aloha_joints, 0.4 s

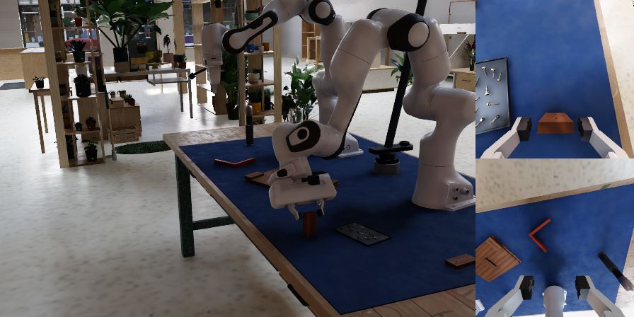R joints 0 -1 -10 120 0 61 0, 591 -454 330, 0 0 -100, -17 -99 0, 50. L joints -18 28 18 127 -70 53 -35, 571 448 70, -1 65 -76, 100 1 0, 56. Camera 1180 1678 610, -30 -92 -26, -95 32 -3
[-0.313, 0.484, 0.311, 2.209, -1.217, 0.930, -0.605, 0.70, 0.000, -0.022, -0.175, 2.101, 0.000, 1.066, -0.006, 0.63]

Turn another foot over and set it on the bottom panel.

[-0.662, 0.449, 0.467, 2.278, -0.830, 0.564, -1.077, 0.70, 0.001, -0.022, -0.174, 2.101, -0.001, 1.065, -0.005, 0.63]
